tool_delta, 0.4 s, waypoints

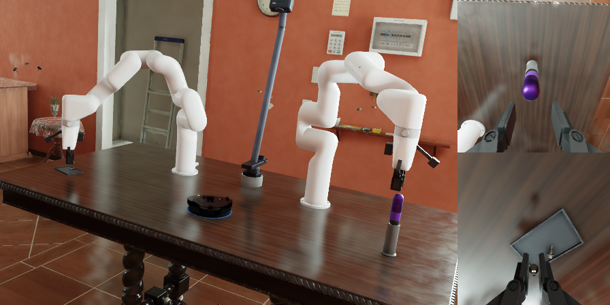R -661 582 2077, -1 100 -1, -20 1 98, 13. L 577 398 1468, -1 100 0, -46 0 -89, 52. Camera 649, 2 23 97, 100 -9 0

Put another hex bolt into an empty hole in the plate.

R455470460500500498487 L500501499499500501500
